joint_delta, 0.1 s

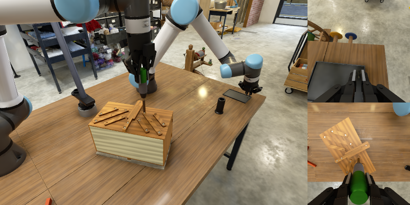R joints 41 14 74 88 90 41, 425 67 348, 1 0 -100, 0 100 0, 31. L joints -33 34 104 153 116 -123, 627 753 49, -3 49 -87, 100 6 0, 10. Camera 854 -306 619, -58 58 -57, 72 70 -3

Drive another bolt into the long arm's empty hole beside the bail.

R500500501500500500490
